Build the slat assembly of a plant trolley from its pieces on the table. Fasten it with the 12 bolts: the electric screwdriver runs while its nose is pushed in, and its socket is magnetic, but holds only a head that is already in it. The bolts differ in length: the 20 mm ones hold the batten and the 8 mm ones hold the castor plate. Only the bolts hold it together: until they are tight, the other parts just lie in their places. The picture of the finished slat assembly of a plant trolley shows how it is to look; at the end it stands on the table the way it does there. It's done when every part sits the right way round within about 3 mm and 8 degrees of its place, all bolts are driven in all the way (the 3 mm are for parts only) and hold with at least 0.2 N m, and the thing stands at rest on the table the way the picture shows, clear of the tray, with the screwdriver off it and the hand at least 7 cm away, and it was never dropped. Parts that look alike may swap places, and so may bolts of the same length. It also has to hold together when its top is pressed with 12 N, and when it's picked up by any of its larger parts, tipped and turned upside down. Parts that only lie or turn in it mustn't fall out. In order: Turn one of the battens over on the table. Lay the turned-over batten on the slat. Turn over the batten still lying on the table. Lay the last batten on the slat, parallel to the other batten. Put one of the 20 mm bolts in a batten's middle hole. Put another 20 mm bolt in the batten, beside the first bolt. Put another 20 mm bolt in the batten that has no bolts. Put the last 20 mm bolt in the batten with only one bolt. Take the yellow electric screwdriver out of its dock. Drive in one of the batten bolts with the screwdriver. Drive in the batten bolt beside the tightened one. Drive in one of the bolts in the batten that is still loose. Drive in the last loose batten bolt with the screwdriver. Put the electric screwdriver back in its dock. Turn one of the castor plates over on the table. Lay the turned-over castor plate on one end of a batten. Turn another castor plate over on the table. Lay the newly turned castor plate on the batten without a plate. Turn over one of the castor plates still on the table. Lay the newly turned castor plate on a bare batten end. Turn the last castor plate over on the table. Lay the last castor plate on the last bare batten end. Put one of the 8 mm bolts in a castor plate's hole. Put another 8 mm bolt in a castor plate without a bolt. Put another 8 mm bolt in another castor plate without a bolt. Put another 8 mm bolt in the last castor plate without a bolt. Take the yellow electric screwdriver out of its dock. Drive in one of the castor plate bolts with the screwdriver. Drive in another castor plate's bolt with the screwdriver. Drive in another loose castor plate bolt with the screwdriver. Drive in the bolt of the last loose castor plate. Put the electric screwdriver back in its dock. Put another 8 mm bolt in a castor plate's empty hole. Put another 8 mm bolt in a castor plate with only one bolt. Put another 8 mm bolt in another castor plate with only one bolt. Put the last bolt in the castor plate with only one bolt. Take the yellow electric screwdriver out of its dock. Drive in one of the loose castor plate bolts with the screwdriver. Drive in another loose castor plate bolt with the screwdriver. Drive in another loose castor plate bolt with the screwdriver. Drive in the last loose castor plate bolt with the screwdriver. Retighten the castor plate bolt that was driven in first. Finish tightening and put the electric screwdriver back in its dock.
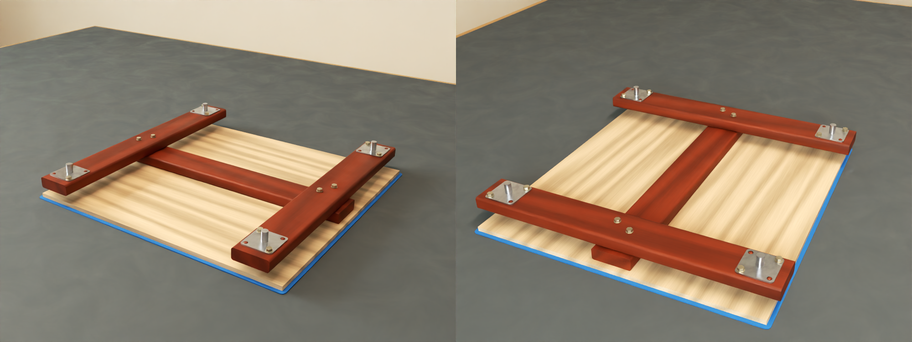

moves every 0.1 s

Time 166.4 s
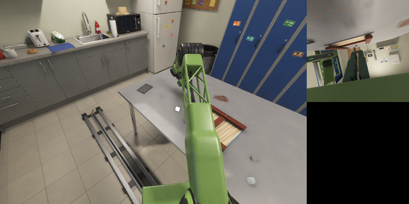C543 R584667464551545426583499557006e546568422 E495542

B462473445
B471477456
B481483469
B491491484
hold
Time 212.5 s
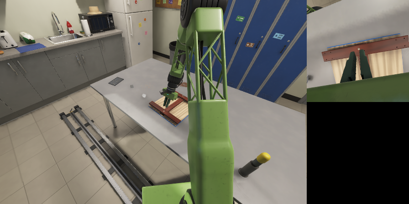C543 R525670418475594475428499569012e542511379 E495542

hold
hold
hold
B501502502
B506506506
B514512512
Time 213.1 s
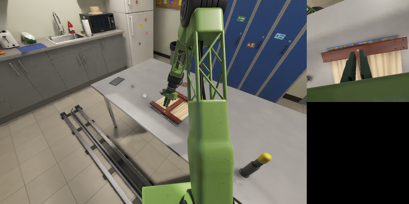C543 R525670418475593475428499569012e542511379 E495542

B520519519
B527524526
B534528531
B539533536
B544536540
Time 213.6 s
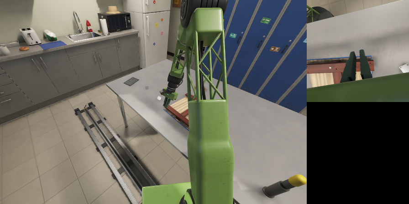C543 R525670418475593475428500569012e538511381 E495542

B550536543
B554536545
R500500500 B555536546
B557534546
B557530545
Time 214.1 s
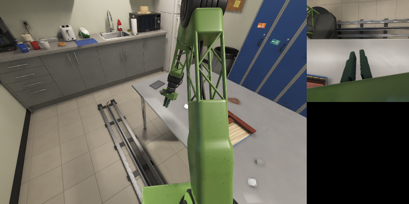C543 R525670418475593475428500569012e542511379 E495542

B556527544
B553524541
B549521537
B543517533
B537512528
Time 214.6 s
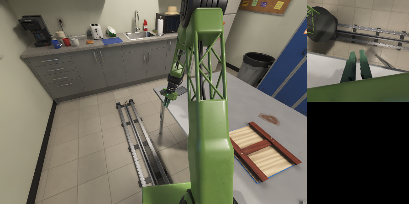C543 R525670418475593475428500569012e540511381 E495542

B530509522
B521507516
B512503509
hold
hold
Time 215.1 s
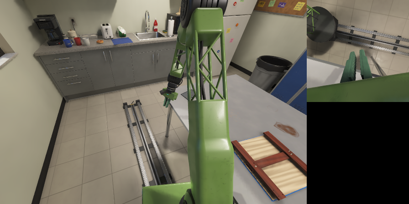C543 R525670418475593475428500569012e542511378 E495542

hold
hold
hold
hold
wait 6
R502500502500502498504
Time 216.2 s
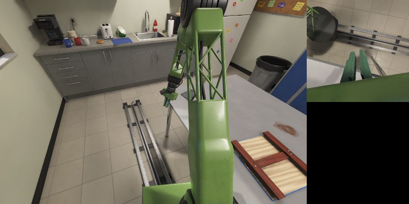C543 R525670418475593475428500569012e542511379 E495542

R508501508499505494500
R512501512499508491500
R514502512499509490500
R513501512499509489500
R513502513499509489500
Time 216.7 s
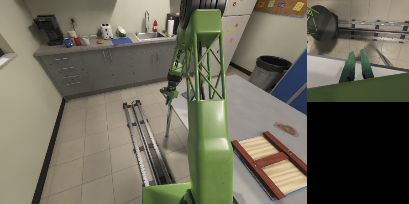C543 R531671424487596476440512579016e541513380 E495542

R513502512499509489504
R514501512499509489500
R514502512499509489500
R515503512499509489500
R517503514499511487500
